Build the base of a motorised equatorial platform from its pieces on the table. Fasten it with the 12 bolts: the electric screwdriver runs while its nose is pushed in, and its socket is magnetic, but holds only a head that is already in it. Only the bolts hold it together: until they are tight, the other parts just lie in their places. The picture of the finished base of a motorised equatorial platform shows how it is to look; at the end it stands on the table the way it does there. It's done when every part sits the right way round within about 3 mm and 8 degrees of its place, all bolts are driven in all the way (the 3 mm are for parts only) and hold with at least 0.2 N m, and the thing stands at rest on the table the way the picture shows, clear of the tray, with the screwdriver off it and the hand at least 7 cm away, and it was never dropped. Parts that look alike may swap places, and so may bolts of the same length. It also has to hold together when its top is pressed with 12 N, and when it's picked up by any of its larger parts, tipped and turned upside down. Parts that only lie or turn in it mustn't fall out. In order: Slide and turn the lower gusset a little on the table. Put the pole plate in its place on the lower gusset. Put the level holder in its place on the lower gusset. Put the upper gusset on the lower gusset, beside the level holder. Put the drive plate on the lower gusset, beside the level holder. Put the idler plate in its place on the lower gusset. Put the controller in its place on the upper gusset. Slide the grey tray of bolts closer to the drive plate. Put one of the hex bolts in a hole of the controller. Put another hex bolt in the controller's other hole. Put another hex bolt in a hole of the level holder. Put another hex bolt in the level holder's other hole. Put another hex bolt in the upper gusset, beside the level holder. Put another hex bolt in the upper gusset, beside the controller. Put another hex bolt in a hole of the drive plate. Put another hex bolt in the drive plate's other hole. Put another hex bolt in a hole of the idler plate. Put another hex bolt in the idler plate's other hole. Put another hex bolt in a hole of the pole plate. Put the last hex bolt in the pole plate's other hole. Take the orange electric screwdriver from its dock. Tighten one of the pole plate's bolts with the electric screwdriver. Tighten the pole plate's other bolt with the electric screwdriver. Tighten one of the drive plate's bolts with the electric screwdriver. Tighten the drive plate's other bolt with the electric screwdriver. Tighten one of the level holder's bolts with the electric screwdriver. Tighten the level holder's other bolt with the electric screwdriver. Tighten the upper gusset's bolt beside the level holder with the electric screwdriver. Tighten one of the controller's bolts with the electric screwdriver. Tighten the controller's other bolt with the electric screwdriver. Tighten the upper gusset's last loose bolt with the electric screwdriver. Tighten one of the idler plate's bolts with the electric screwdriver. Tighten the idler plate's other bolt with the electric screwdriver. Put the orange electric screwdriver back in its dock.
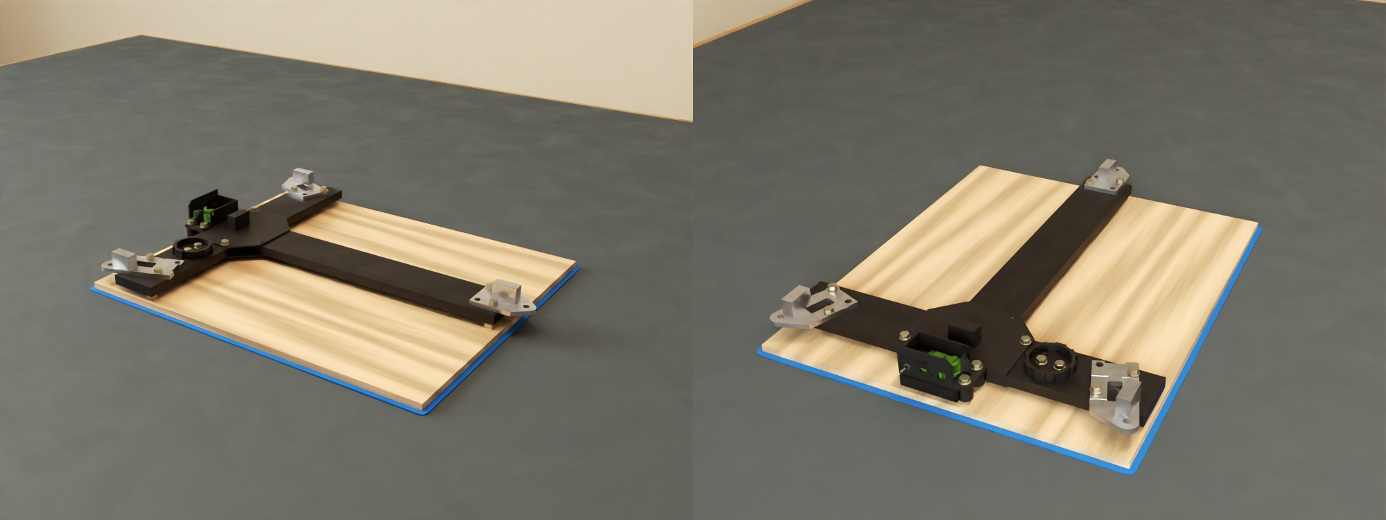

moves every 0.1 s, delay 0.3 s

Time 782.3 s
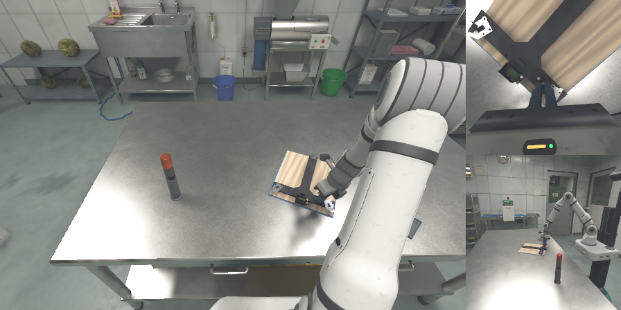C543 R584676376491599514591502542006e567540322 E500543

hold
hold
R500501500
hold
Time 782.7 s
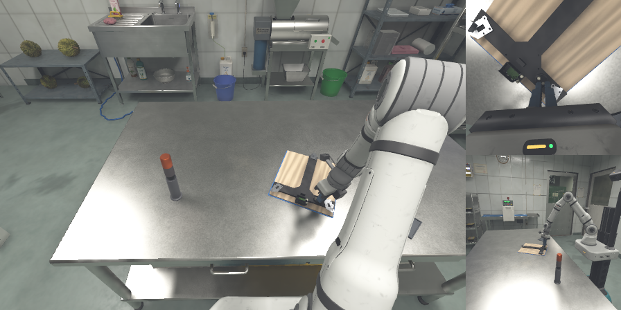C543 R584676376491599513590502542006e567540322 E500543

R500501500
R500501500
hold
hold
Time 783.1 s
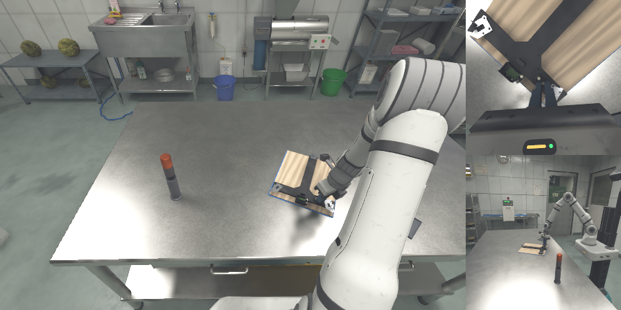C543 R584676376491599513591502542006e567540322 E500543

hold
hold
hold
hold
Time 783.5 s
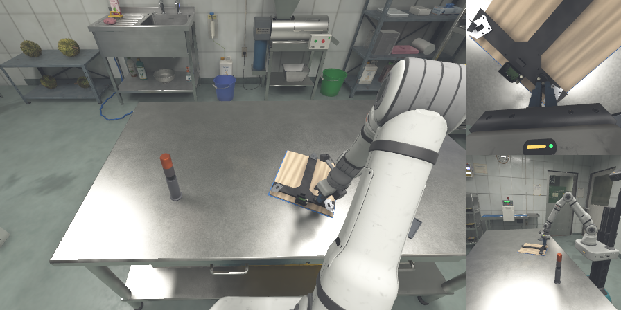C543 R584676376491599513591502542006e567540322 E500543

hold
hold
hold
hold
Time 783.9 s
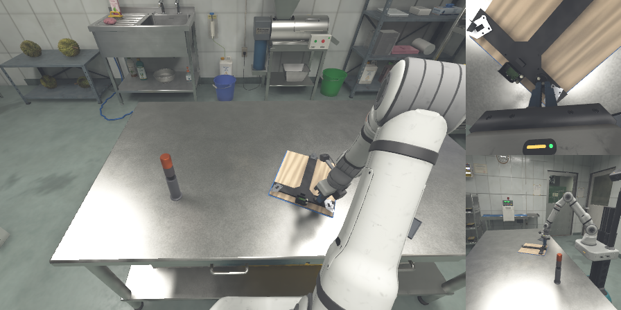C543 R584676376491599513591502542006e567540322 E500543

hold
hold
hold
hold
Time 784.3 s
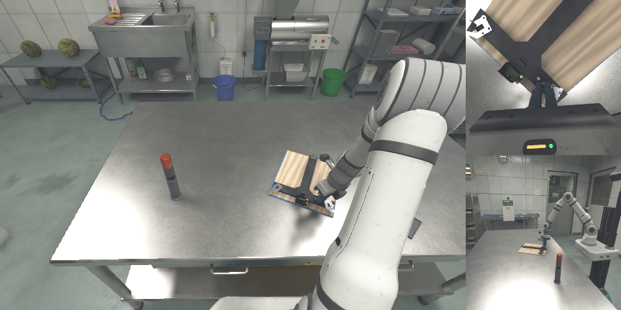C543 R584676376491599513591502542006e567540322 E500543

hold
hold
hold
hold
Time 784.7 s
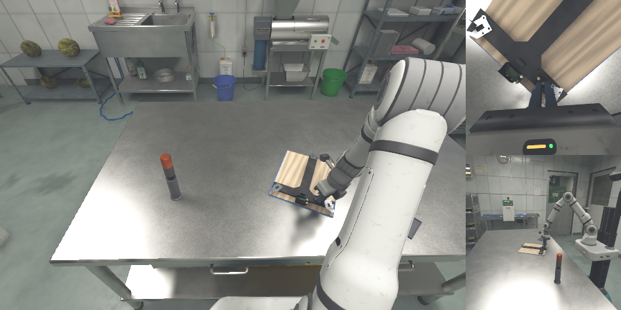C543 R584676376491599513591502542006e567540322 E500543

hold
hold
hold
hold
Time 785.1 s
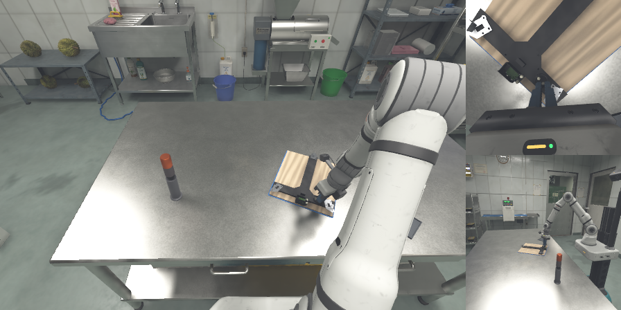C543 R584676376491599513591502542006e567540322 E500543

hold
hold
hold
hold
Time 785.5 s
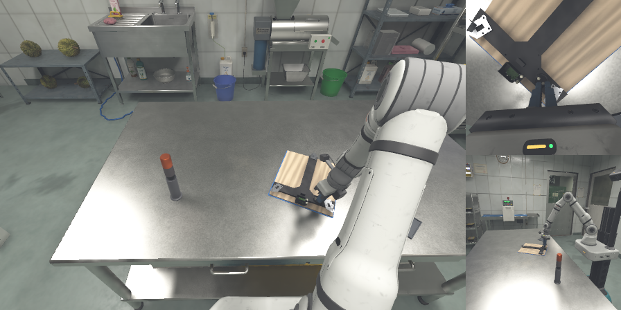C543 R584676376491599513591502542006e567540322 E500543

hold
hold
hold
hold
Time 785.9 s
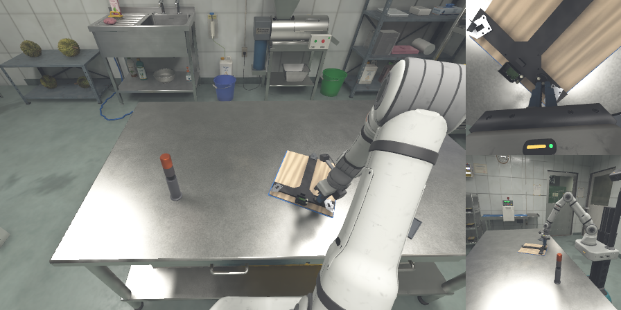C543 R584676376491599513591502542006e567540322 E500543

hold
hold
hold
hold
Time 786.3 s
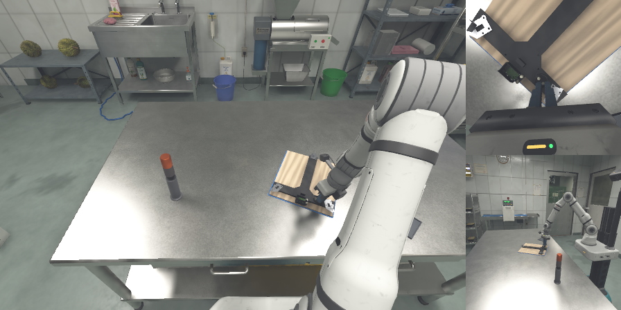C543 R584676376491599513591502542006e567540322 E500543

hold
hold
hold
hold
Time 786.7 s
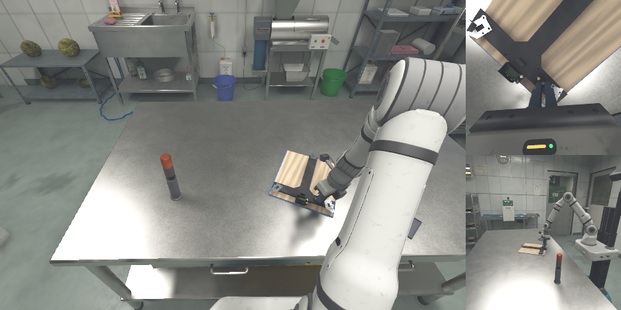C543 R584676376491599513591502542006e567540322 E500543

hold
hold
hold
hold
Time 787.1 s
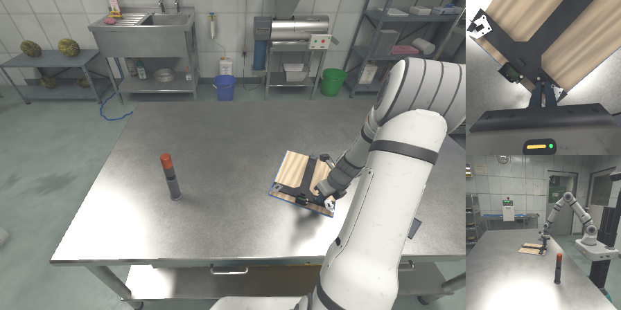C543 R584676376491599513591502542006e567540322 E500543

hold
hold
hold
hold
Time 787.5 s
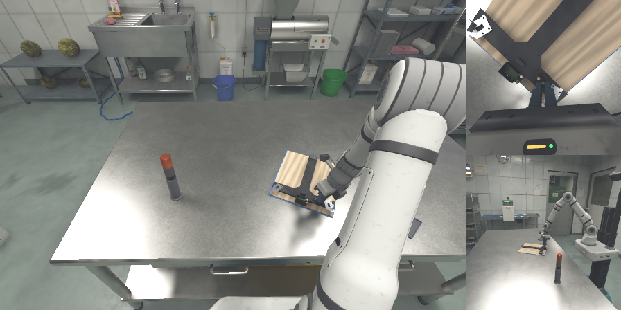C543 R584676376491599513591502542006e567540322 E500543

hold
hold
hold
hold
